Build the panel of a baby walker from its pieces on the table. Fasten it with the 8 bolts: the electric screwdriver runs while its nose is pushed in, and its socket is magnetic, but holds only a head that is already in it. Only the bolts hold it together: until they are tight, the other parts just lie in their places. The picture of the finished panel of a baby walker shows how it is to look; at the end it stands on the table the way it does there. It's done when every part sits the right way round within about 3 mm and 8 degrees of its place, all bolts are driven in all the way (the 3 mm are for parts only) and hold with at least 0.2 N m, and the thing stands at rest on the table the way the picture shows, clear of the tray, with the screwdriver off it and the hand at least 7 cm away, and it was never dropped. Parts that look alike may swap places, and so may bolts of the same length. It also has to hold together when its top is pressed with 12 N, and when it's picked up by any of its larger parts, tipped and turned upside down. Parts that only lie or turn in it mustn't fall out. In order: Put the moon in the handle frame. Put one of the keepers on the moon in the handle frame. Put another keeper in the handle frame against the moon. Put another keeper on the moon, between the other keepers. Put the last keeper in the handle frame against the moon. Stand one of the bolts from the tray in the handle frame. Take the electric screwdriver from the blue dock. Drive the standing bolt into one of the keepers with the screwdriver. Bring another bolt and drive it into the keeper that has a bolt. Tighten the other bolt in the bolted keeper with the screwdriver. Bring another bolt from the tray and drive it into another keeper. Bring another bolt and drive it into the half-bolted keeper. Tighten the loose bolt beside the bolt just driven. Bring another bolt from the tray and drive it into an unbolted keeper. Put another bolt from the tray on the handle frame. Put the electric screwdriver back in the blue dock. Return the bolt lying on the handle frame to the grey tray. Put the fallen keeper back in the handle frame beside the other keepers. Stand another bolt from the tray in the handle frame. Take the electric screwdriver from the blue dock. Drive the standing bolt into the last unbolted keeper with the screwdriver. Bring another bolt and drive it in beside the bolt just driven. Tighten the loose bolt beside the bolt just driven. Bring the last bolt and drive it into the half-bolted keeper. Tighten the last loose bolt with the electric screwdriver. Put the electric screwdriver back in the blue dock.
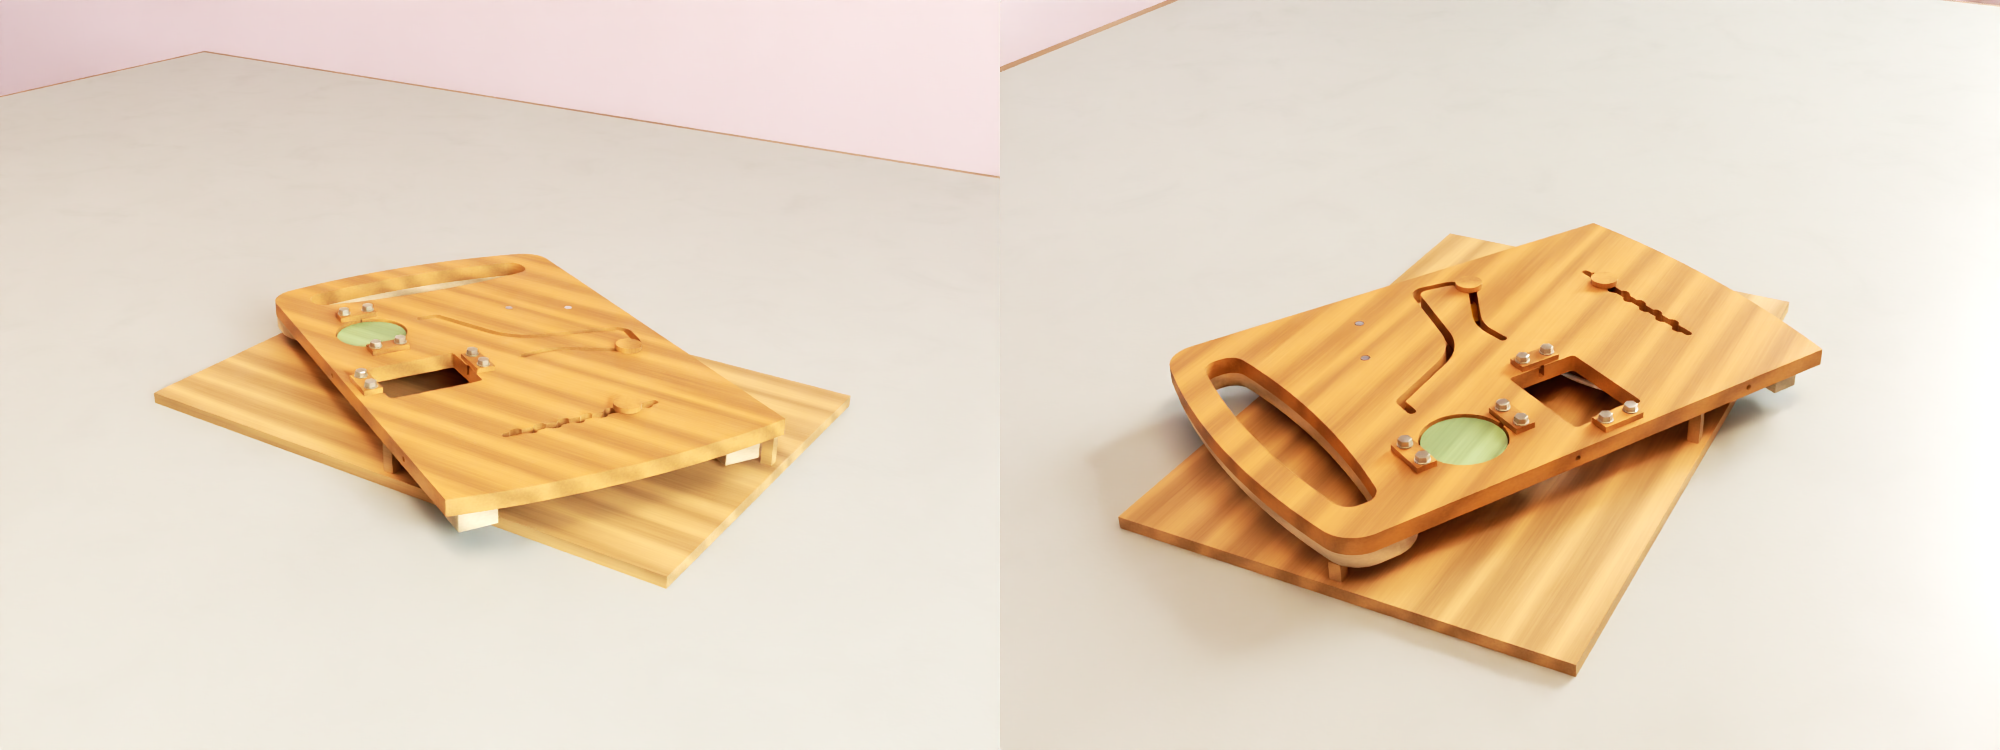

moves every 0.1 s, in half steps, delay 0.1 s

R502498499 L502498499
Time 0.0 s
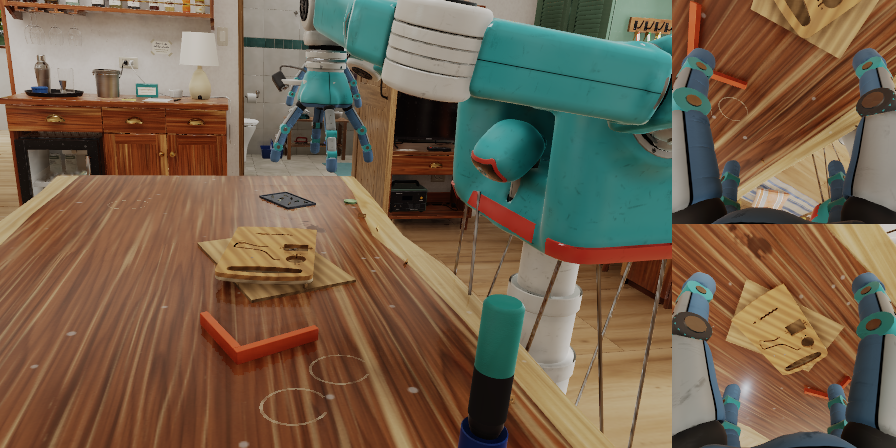C517 R490520537500600500520500402126t500427623i572500623m500572623r428500623e517496597 L491534456501600500481500598126t500573623i573500623m500427623r427500623e519493391

hold
hold
R503496501
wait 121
B494500500
B485500500
B482500500
L507494502 B488500500
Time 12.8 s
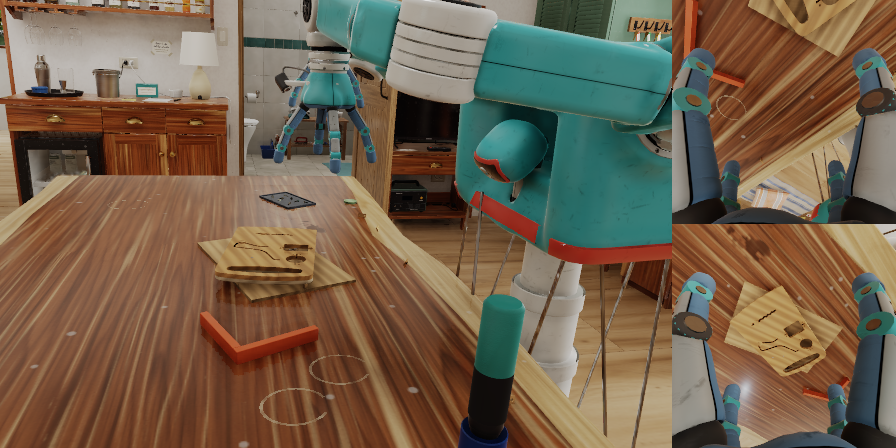C517 R493520537501600500520500402126t500427623i572500623m500572623r428500623e520496597 L494534457501600500480500598126t500573623i573500623m500427623r427500623e522493391

R495498497 B496500503
R487500492500498500500 L493502492500498500500 B499500512
R487498481500494500500 L502498480500494500500 B499500524
R492494471500492500500 L513492470500492500500 B499501535
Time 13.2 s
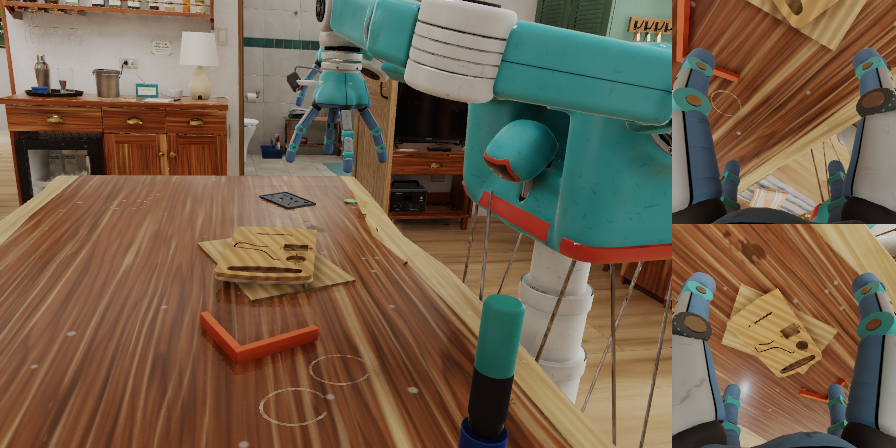C517 R494520536500600500521500402126t500427623i572500623m500572623r428500623e521496596 L497534456501600500479500598126t500573623i573500623m500427623r427500623e526493391

R488496464500492500500 L512496467500492500500 B500502544
R482500459500492500500 L509500463500492500500 B500503554
R486498458500490500500 L510498465500492500500 B501504562
R494496464500492500500 L515496470500492500500 B501506567
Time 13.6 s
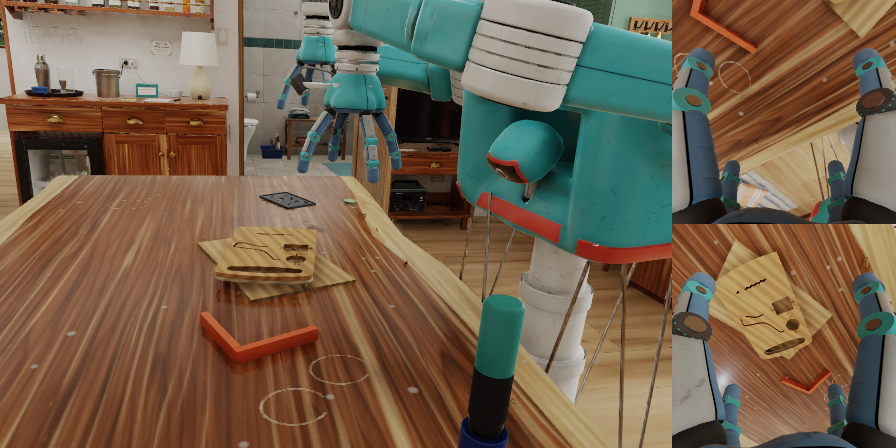C517 R483520512500600500542500409126t500427623i572500623m500572623r428500623e493498572 L504534434500600500458500591126t500573623i573500623m500427623r427500623e545493372

R499496471500494500500 L513498475500494500500 B500509568
R503496476500496500500 L513498481500496500500 B500511573
R505496477501496502500 L515496482500496500500 B500514575
R508498479 L513496481 B501517576
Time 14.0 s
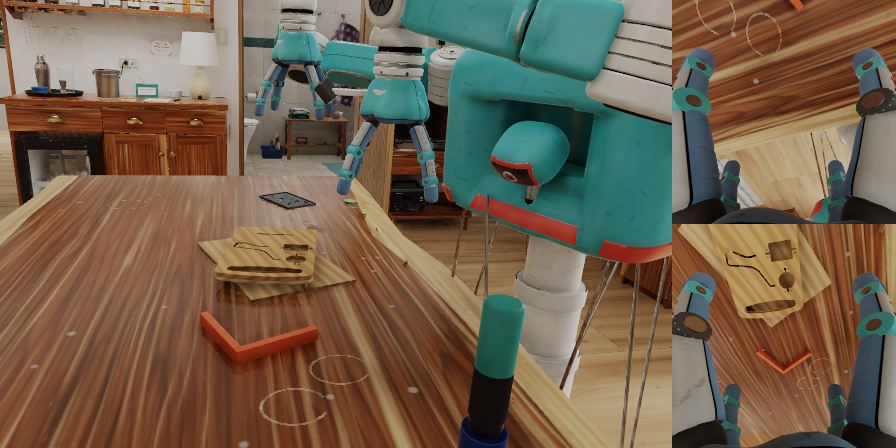C517 R478520486500600500562500421126t500427623i572500623m500572623r428500623e476498550 L515534415500600500438500579126t500573623i573500623m500427623r427500623e564494363

R508496487 L511496488 B502519575
R508498493 L508496493 B503522570
R507498502500502500500 L502498499500502500500 B504525562
R506498513500504500500 L495498504500504500500 B504527553
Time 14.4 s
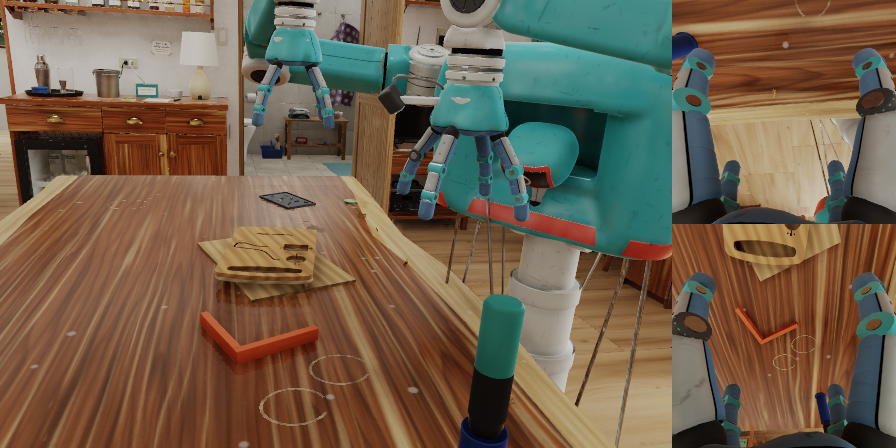C517 R480520452500600501581501441126t500427623i572500623m500572623r428500623e458498510 L535533394500600500419500559126t500573623i573500623m500427623r427500623e599494358

R501498523500508500500 L488498508500506500500 B503529541
R500496532497508499500 L484496514499508498500 B503531536
R502494527497506499500 L489494512500508500500 B502533531
R500496519500506500500 L489496506500506500500 B502534517
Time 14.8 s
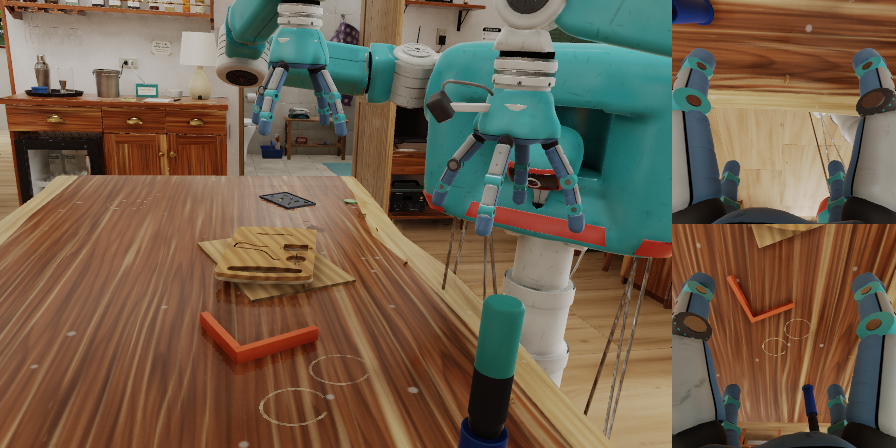C517 R483520441500600500586500449126t500427623i572500623m500572623r428500623e453498499 L543533388500600501414500551126t500573623i573500623m500427623r427500623e608494360

R497498528500508500500 L482496514500508500500 B501535512
R498496532500508500500 L482496516498508501500 B497536504
R497496528500508500500 L485498513498506501500 B486536501
R501496515500502500500 L497496509 B470533519
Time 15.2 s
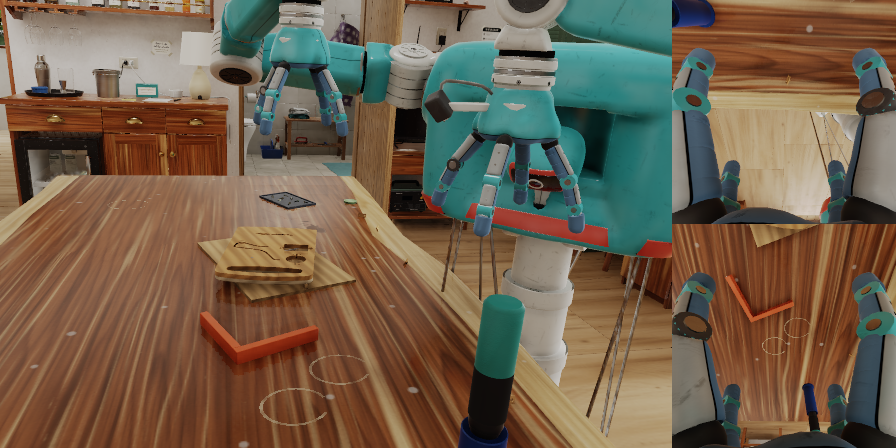C517 R482520446500600500583500444126t500427623i572500623m500572623r428500623e453497505 L539534390500600501417500556126t500573623i573500623m500427623r427500623e604494362

R510494491500496500500 L516494499500496500500 B458531526
R511494482500494500500 L522494495500494500500 B450530526
R503498489500496500500 L511498496500496500500 B445529526
R497498499 L503498501 B447528526
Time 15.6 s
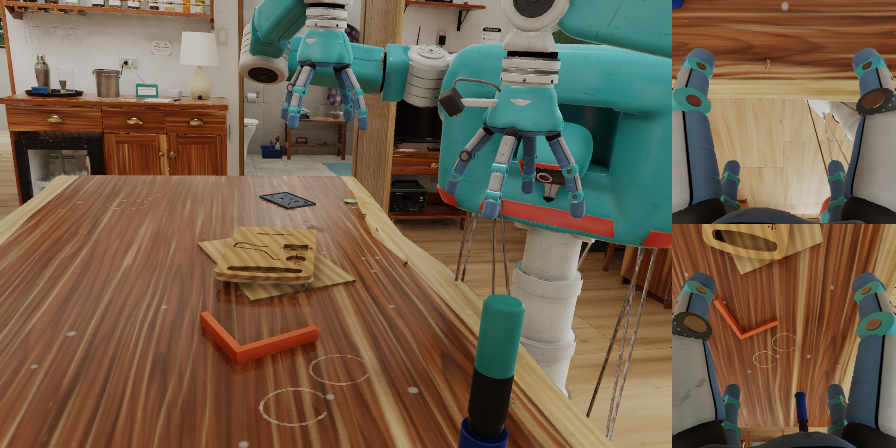C517 R492520460500600501583500444126t500427623i572500623m500572623r428500623e464497519 L550533404501600501417500556126t500573623i573500623m500427623r427500623e614494375

L499498503 B452527526
R496498501 L496498501 B463526526
R494498500 L494498500 B476526526
R494498500 L494498500 B489526524
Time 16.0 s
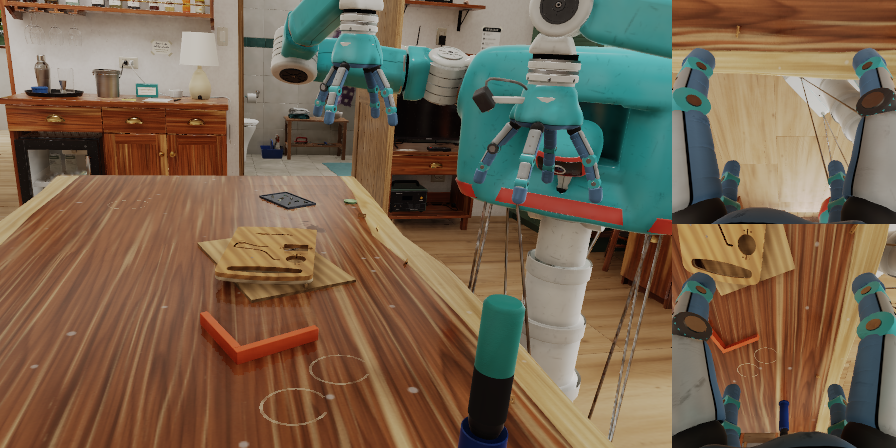C517 R504520477500600500583500444126t500427623i572500623m500572623r428500623e475497535 L562533421500600500417500556126t500573623i573500623m500427623r427500623e626494391

R495498504 L492498501 B497526518
R494498515500504500500 L485500505500504500500 B500526498
R488498546500510500500 L466496526500512500500 B500527477
R485496570500514500500 L456494540500516500500 B499527460
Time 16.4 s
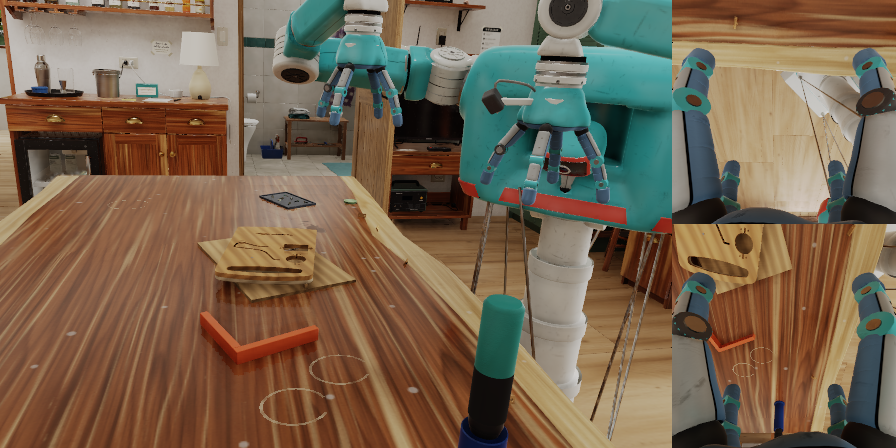C517 R505520476500600500584500445126t500427623i572500623m500572623r428500623e476497536 L563534421500600501416500555126t500573623i573500623m500427623r427500623e628494395

R488496567500516500500 L458496539500514500500 B499525454
R494498544500510500500 L471498526500510500500 B500523453
R493498530500506500500 L477498518501508502500 B500522439
R494496540500508500500 L475496527501508502500 B500521426
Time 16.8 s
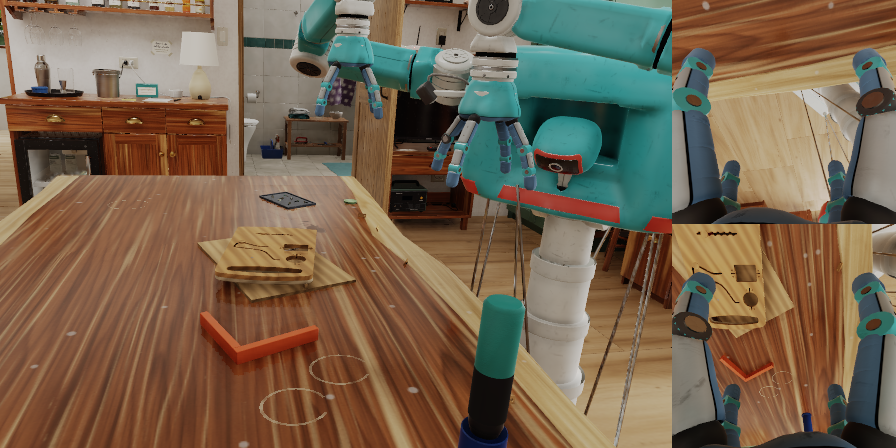C517 R501520504500600500569500428126t500427623i572500623m500572623r428500623e484494569 L546533437501600501431500572126t500573623i573500623m500427623r427500623e607493401

R499496547500510500500 L478494537498508501500 B500518430
R500496525 L488496521 B501514432
R496498512 L490500509 B501513423
R497498522500502500500 L487498519501504502500 B502512416
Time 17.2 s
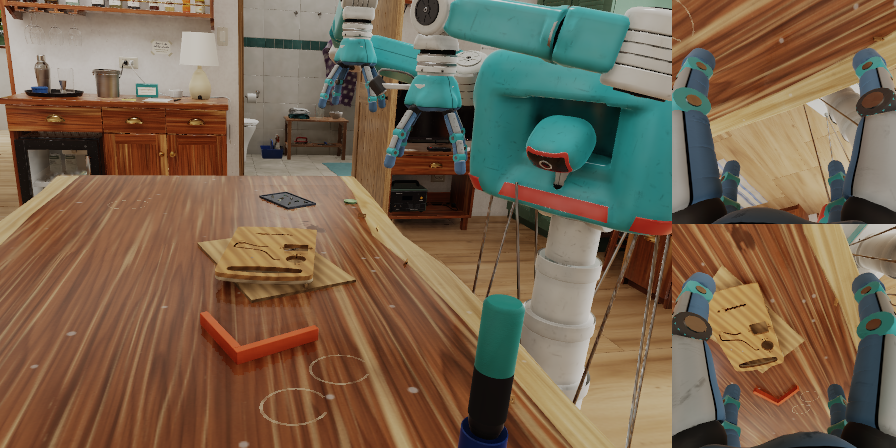C517 R506520536500600500548500412126t500427623i572500623m500572623r428500623e508491603 L531533460501600500452500588126t500573623i573500623m500427623r427500623e583492411

R503496528500504500500 L494494527 B503508422
R497496509500500500500 L497496509500500500500 B503505428
R489498499 L496500499 B503504426
R495498504 L499498504500498500500 B504503429
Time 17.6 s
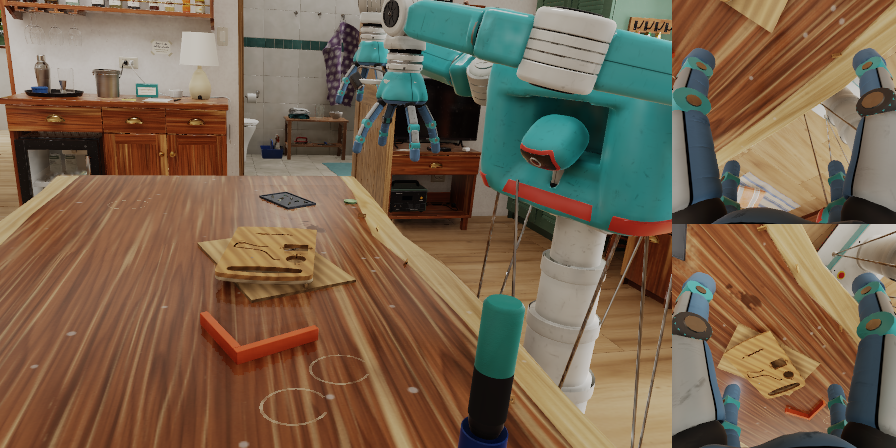C517 R516520564500600500525500403126t500427623i572500623m500572623r428500623e539489629 L522533484500600500475500597126t500573623i573500623m500427623r427500623e562492425

R496496501500498500500 L503496501 B504500439
R486496490500494500500 L499498490500494500500 B503498447
R482498485500494500500 L499498484500492500500 B502497453
R482498485500494500500 L501496483500494500500 B501495463
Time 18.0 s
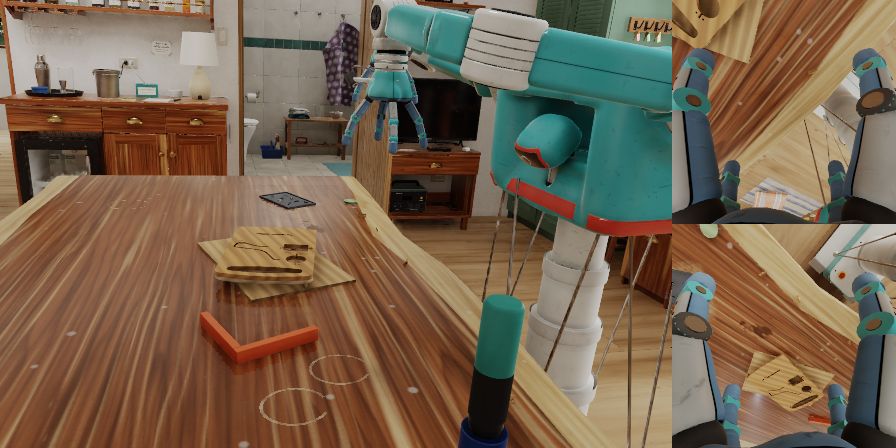C517 R527520581500600500509500400126t500427623i572500623m500572623r428500623e561490640 L519533501500600500491500600126t500573623i573500623m500427623r427500623e548492435

R482496483502492499500 L502496480500494500500 B501493475
R475496477502490499500 L502498474500490500500 B501492485
R474498473500490500500 L501498470502490499500
R479496475501492502500 L504496473500492500500
